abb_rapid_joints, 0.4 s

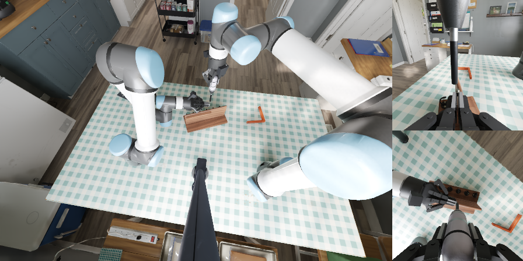R joints 36 5 85 90 90 -2, 414 -4 347, 1 1 -100, 60 -80 0, 35. L joints 7 31 145 233 26 150, 402 23 165, 25 -94 -24, -97 -26 0, 2. Camera -100 9 842, 42 6 -91, 15 -99 0
T_ROB_R: MoveAbsJ [35.6,4.7,85.3,90.5,90.4,-1.6], vmax, fine, tool0;
T_ROB_R: g_MoveTo 35.3;
T_ROB_L: MoveAbsJ [7.4,30.8,144.8,232.8,26.0,150.1], vmax, fine, tool0;
T_ROB_L: g_MoveTo 2.0;

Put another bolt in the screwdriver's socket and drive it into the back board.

T_ROB_R: MoveAbsJ [36.2,4.5,86.7,91.7,90.4,-1.5], vmax, fine, tool0;
T_ROB_R: g_MoveTo 26.3;
T_ROB_L: MoveAbsJ [7.4,30.6,144.8,232.7,26.0,150.1], vmax, fine, tool0;
T_ROB_L: g_MoveTo 0.0;
